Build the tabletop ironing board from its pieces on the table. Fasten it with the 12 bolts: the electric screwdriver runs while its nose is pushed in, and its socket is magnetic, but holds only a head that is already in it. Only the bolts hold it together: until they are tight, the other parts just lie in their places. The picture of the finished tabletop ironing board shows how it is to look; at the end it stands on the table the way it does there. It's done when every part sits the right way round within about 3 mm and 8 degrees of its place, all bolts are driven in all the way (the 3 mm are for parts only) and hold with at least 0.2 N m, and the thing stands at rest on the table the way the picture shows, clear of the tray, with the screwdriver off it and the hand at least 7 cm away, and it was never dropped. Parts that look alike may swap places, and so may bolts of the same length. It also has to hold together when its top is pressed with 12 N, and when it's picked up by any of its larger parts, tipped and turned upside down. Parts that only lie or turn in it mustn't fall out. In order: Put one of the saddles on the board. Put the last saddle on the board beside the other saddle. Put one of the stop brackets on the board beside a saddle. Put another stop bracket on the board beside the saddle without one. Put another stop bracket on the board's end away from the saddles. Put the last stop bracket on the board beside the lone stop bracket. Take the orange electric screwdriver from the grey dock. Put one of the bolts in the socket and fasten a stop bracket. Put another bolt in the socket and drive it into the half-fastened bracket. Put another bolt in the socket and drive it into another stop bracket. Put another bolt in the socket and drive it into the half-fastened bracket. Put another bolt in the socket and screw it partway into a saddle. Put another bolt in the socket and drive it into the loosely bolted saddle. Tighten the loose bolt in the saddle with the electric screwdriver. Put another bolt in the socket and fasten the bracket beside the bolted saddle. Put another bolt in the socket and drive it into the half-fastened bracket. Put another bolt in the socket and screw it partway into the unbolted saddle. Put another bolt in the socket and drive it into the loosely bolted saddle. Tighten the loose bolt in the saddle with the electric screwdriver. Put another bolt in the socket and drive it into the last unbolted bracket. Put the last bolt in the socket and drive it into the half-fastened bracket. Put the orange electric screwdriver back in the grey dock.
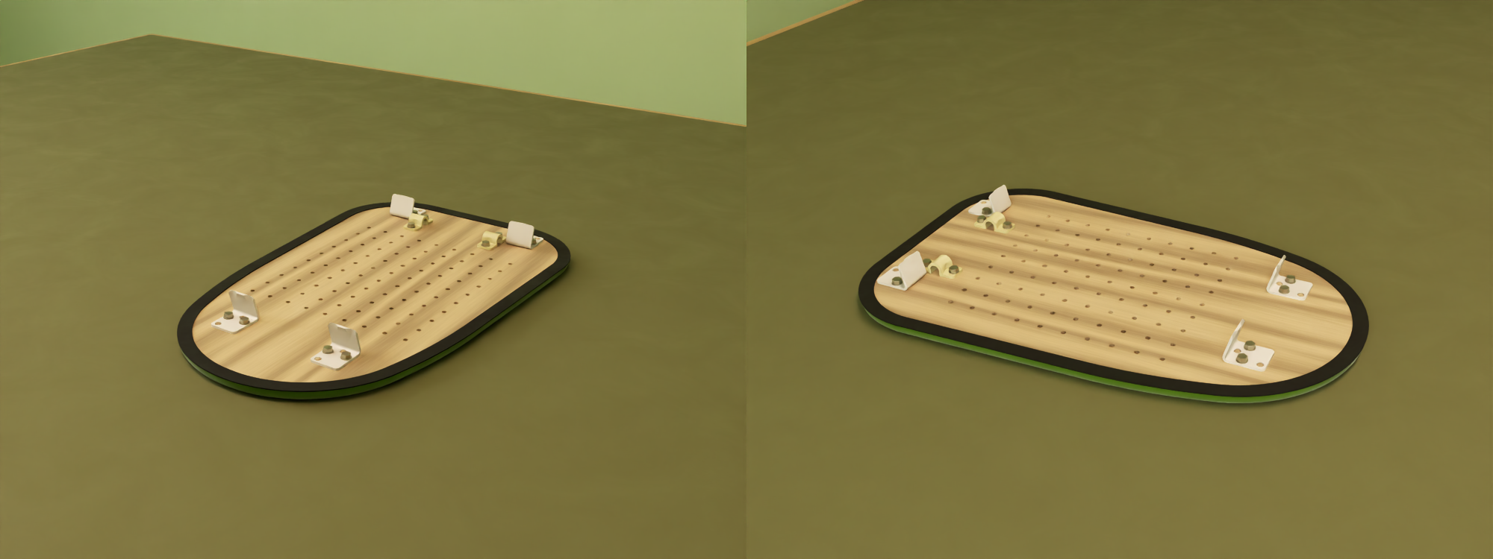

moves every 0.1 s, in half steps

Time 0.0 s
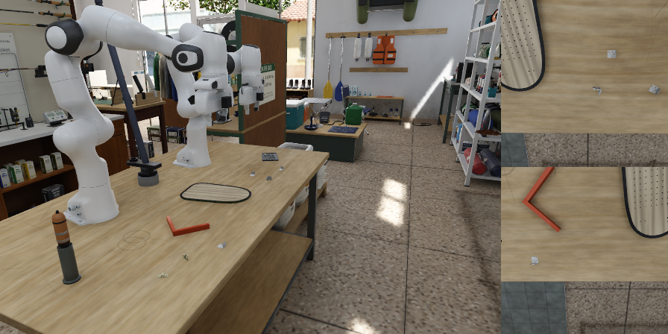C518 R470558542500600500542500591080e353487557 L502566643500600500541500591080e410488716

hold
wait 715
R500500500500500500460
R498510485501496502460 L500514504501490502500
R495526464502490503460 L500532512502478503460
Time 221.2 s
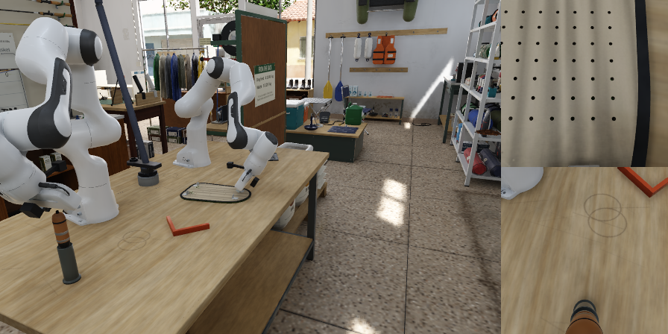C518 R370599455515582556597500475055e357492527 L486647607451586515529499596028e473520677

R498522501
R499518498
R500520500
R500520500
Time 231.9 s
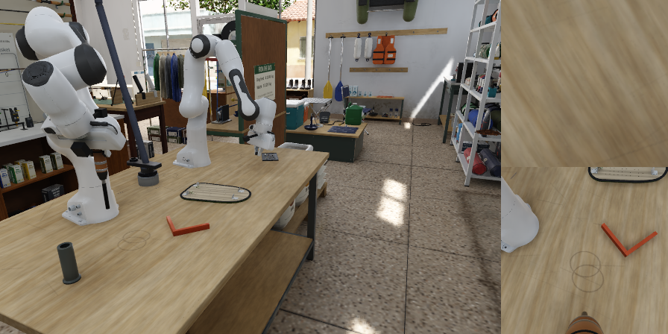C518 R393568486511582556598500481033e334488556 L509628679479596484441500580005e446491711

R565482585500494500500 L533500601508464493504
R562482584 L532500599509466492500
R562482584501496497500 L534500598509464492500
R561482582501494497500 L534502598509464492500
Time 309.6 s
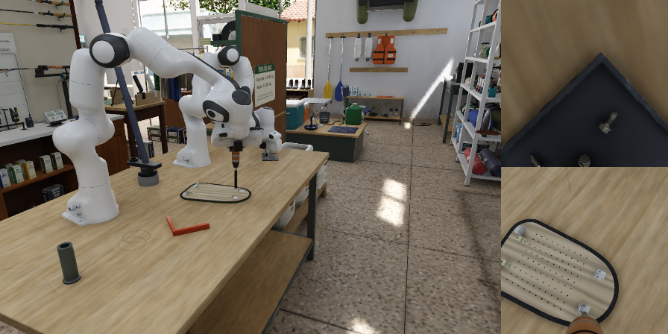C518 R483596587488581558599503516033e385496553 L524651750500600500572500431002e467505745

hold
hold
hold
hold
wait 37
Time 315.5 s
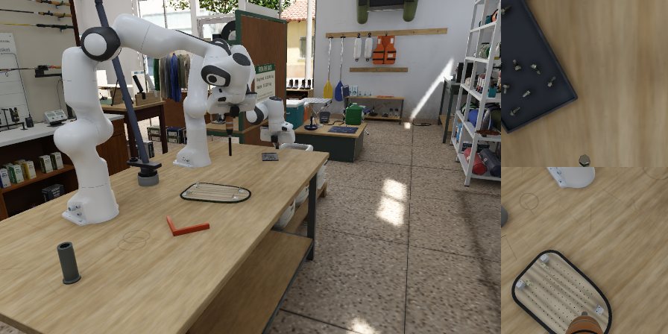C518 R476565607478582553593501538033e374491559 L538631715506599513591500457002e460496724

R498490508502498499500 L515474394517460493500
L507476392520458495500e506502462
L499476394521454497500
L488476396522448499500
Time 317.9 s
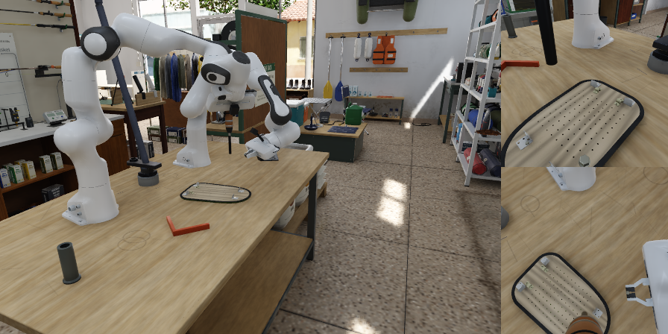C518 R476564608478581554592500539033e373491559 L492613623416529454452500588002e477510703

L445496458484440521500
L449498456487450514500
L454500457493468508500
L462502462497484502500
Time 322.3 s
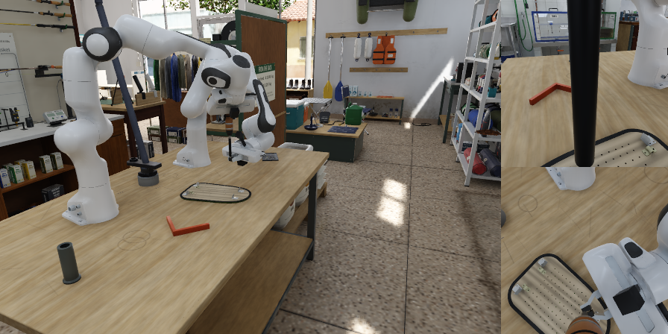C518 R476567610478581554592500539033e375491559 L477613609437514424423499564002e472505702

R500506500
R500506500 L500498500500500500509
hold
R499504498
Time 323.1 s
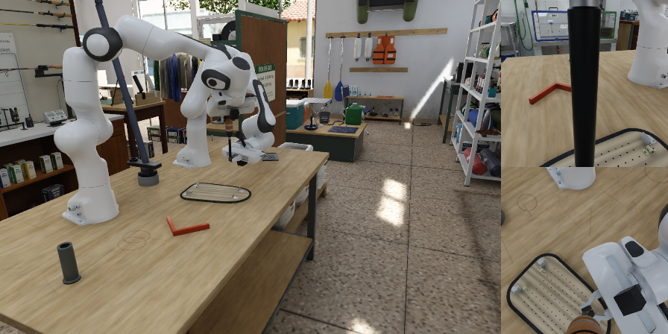C518 R476569610478581554592500539033e375492559 L476613609437515424423499564003e472505702

L500496500491500508500
R500506500 L500496500486498512500
L499496498485498513500
R498504501 L499498498487500510500
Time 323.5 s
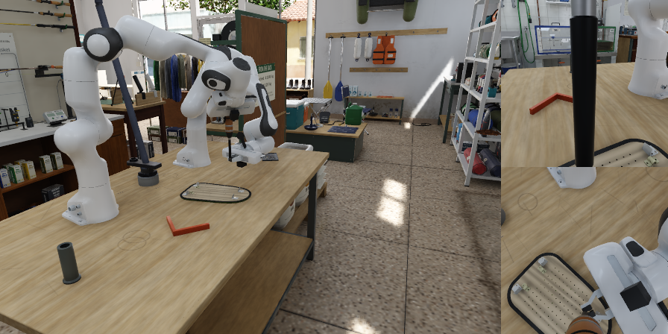C518 R476569610477581554592500539033e375492559 L476613609436504423423499564003e477509703

R500498500
R501494502
L500496500
hold
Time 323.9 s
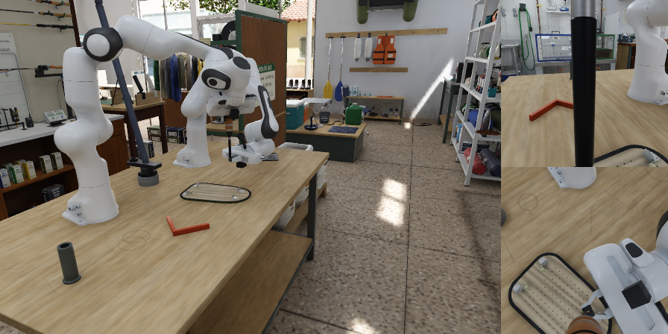C518 R476568610477582553592501539033e375492559 L476613609436501423423499564002e478510703

R500500500
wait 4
L500500500500500500516
hold
hold
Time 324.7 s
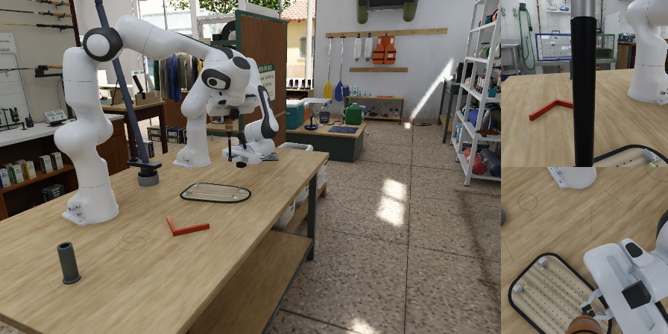C518 R476568610477581553592500539033e375492559 L476613609436501423423499564004e478510703

hold
hold
hold
R500494500
R500486500
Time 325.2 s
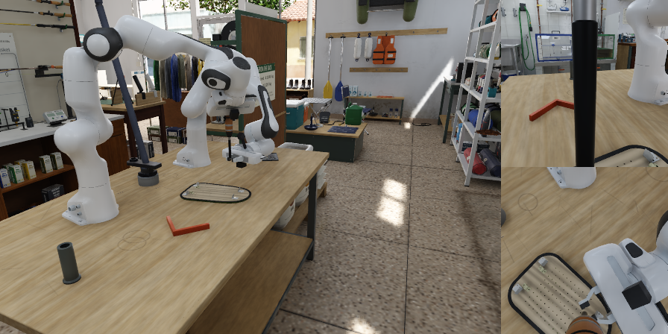C518 R476568610477581553592500539033e375492559 L476613609436501423423499564018e478510703

R500478500
R502476499
R502480499
hold
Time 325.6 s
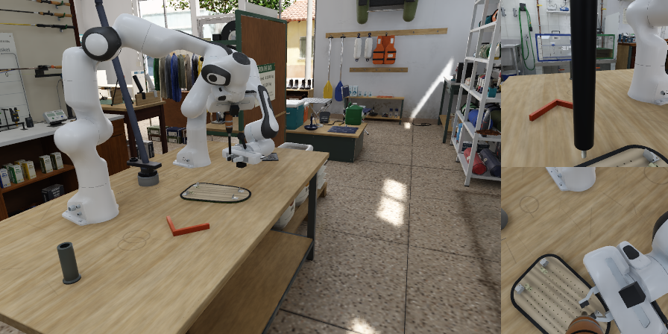C518 R476565610477582553592500539033e374491559 L476613609436501423423499564018e478510703

hold
hold
hold
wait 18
L500514500
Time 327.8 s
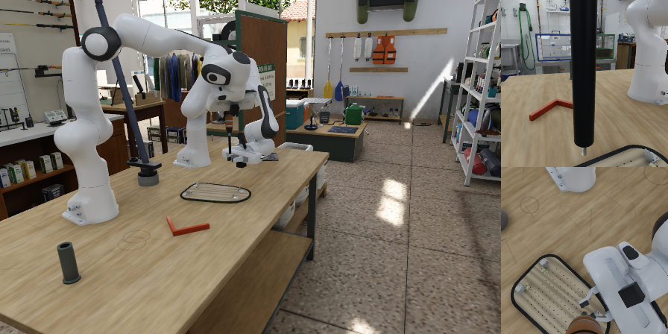C518 R476564610477581553592500539033e374491559 L476613609436501423423499564018e478510703

L500536500
R503508489 L498562501502498499500
R506524474 L494580501506496494497
R511544455501500502500 L481578499519492485509
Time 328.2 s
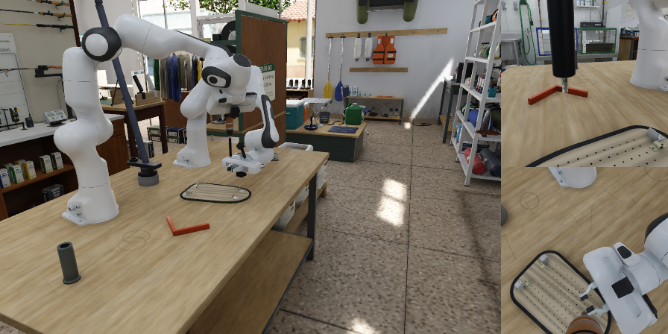C518 R476566607477582553592500539033e375491558 L476625609437503422422500563018e484518700

R513560439 L470562496536484475500
R515568429501500502500 L461540497546480469497
R515572429499498503500 L459528501550478467500
R517570433499498503500 L459524501553478467500
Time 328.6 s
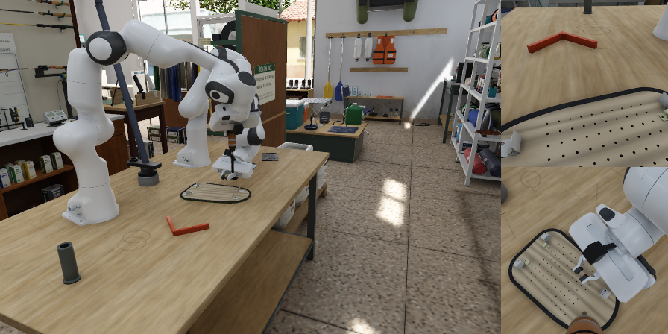C518 R479580593476581554592501540033e381494555 L469635608451537421415499552012e474510694

R515568443 L459524501554480469497
R513562458 L464530502546484476500
R507556475 L474536503532488484497
R503546489 L488538503518492492500
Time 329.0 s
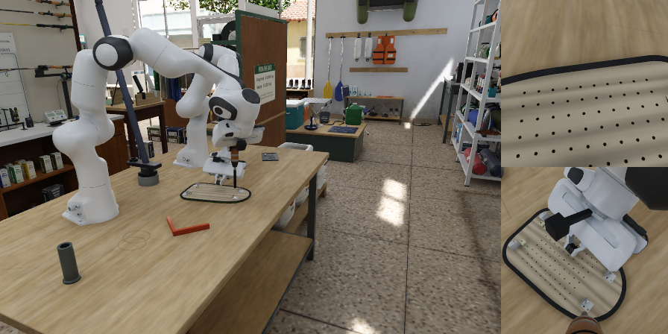C518 R482596584475580554592502540033e388498551 L461643609470568433408499540001e464506686

R501536497 L496530500509498495497
R500522500500500500500 L498520501
L499512498500500500500
L500508500
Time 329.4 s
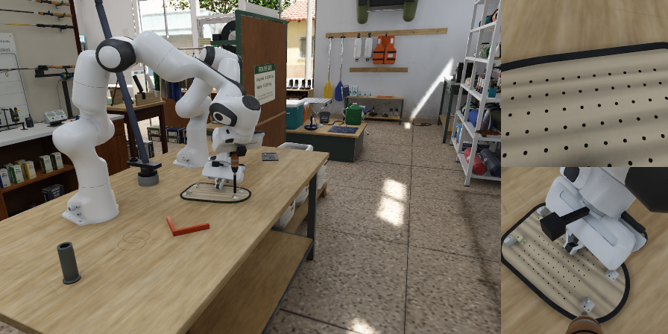C518 R482600584475580554592502540033e391499551 L461647609471570434408499540000e466509683

L500506500
hold
L500502500
L501502502
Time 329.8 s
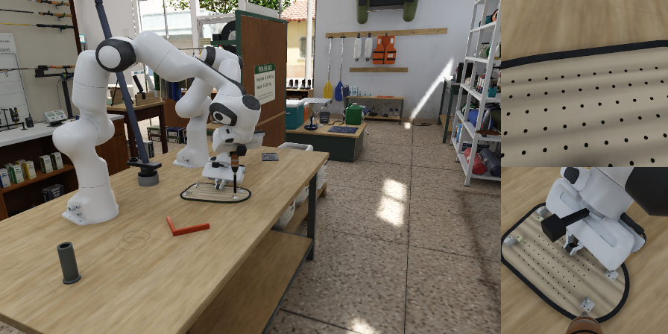C518 R482600584475580554592502540033e391499551 L461647609471570434408499540000e466510683

L501504502
L500504500
L500504500
hold
hold
hold
L499504498
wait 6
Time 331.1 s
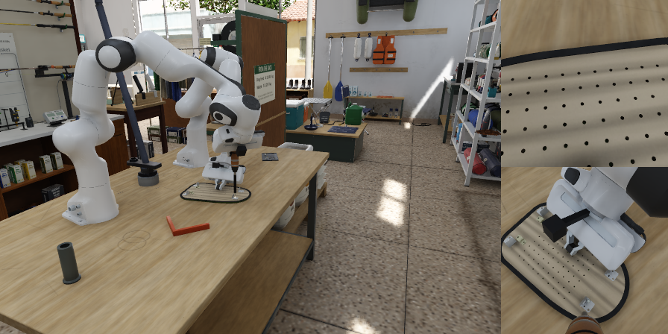C518 R482600584475580554592502540033e391499551 L461648609471570434408500540000e467510682

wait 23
R500500504
R498504513 L499506498
R497510515 L500508500
R498514508
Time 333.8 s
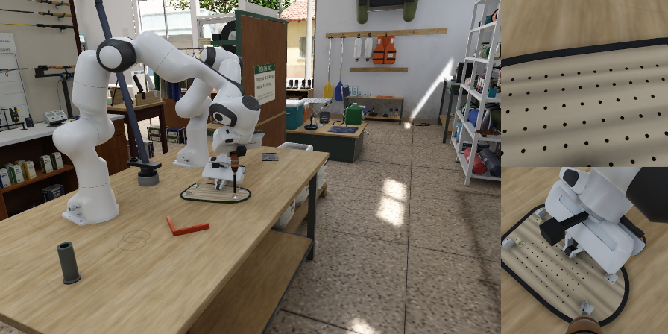C518 R482601586475580554592502540033e391499551 L461648609471570434408500540000e467510682

R498514501 L500510500
R499514498
R499514498
R497510499
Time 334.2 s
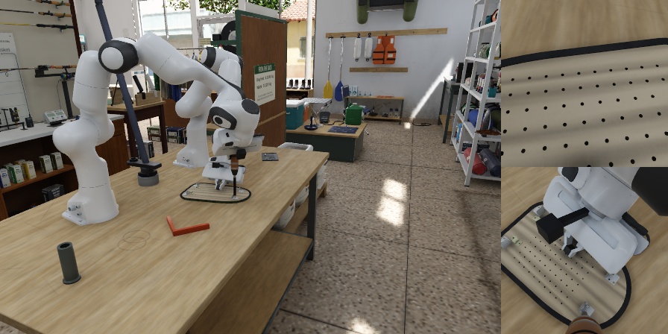C518 R481604586475580554592502540033e392500551 L461648609471569434408500540000e467510683

R498504501
hold
R500500500
hold
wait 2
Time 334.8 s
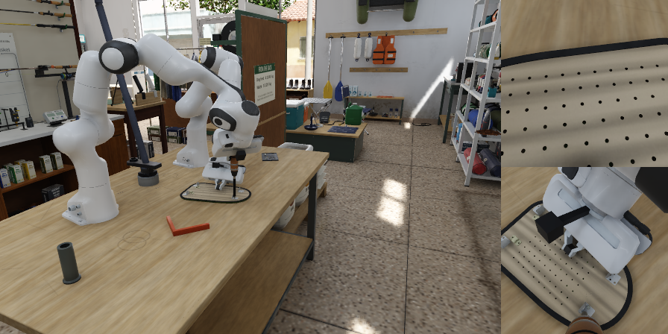C518 R481605586475580554592502540033e392500551 L461648609471569434408500540000e467510683

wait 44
R498500501
hold
R497502499
R499502498
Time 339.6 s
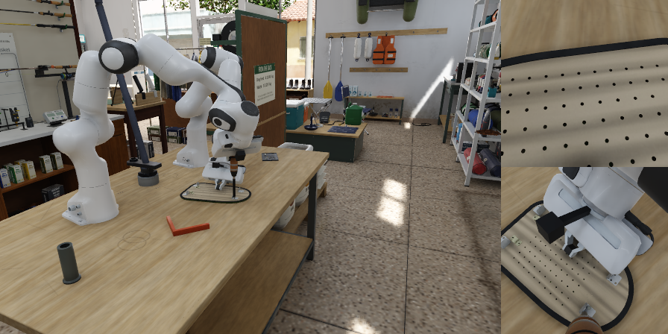C518 R481605586475580554592502540033e392500551 L461648609471569434408500540000e467510683

R502504499
R502504499
hold
R500500500
hold
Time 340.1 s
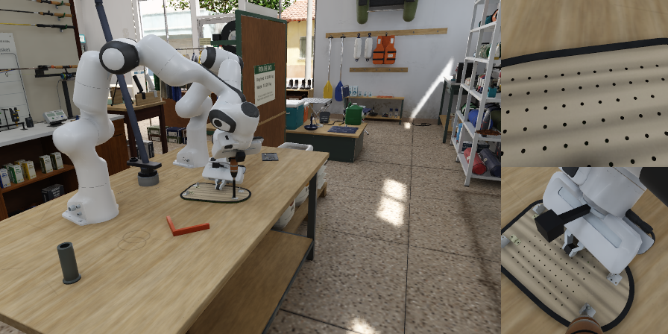C518 R481606586475580554592502540033e393501551 L461648609471569434408500540000e467510683

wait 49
R500500500
R502502499
R502504499
R502504499
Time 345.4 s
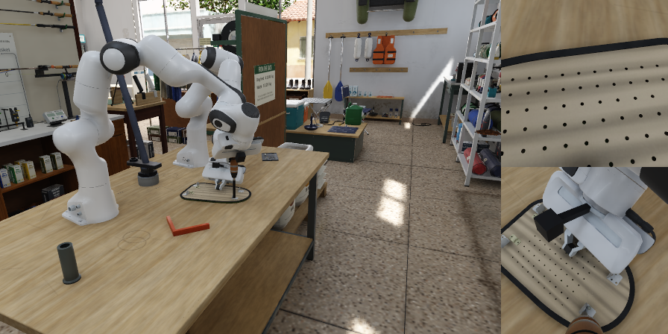C518 R481607586474580554592502540033e393501551 L461648609471569434408500540000e467510683

R500504500
R500506500
R500508500
hold
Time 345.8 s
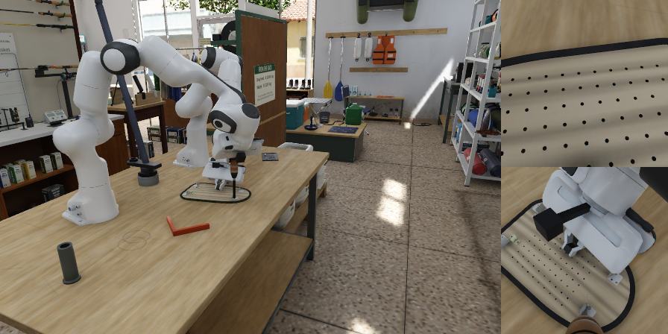C518 R481607586474580554592502540033e394501551 L461648609471569434408500540000e467510683

R498506501
R497506499
R497508499
R499508498
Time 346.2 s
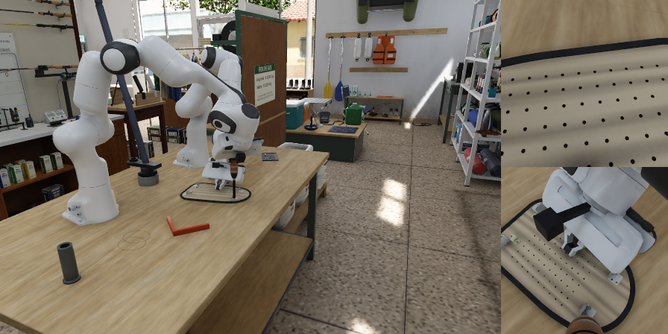C518 R481607586474580554592502540033e393501551 L461648609471569434408500540000e467510683

hold
R502508499
R500508500
hold
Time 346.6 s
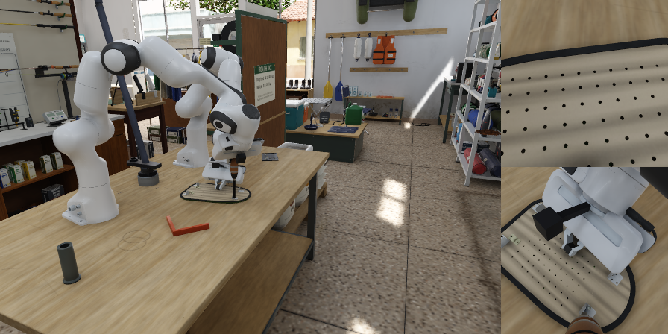C518 R481608586474580554592503540033e394502551 L461648609471569434408500540000e467510683

R497508502
hold
hold
hold
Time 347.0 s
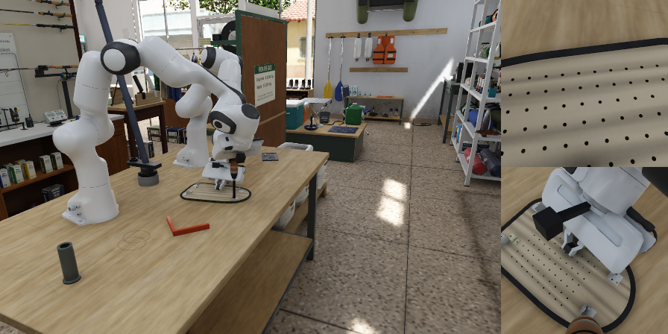C518 R481608586474580554592502540033e394501551 L461648609471569434408500540000e467510683

hold
R500508500
hold
hold
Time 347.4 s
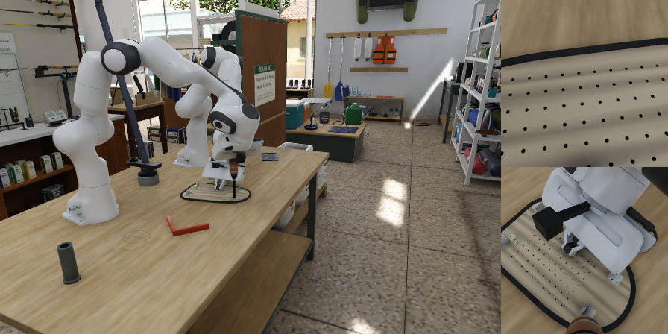C518 R481608586474580554592502540033e394501551 L461648609471569434408500540000e467510683

hold
hold
R500508500
hold
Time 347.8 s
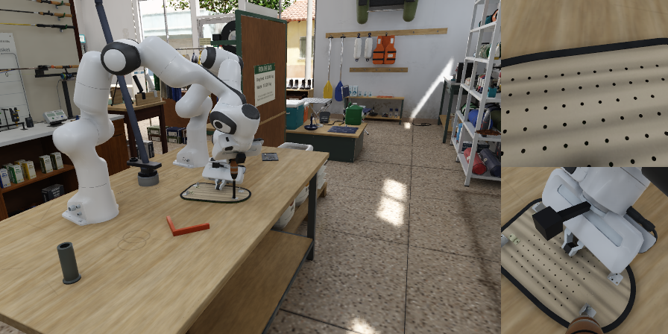C518 R481608586474580554592502540033e394502551 L461648609471569434408500540000e467510683

hold
hold
R497508499
hold
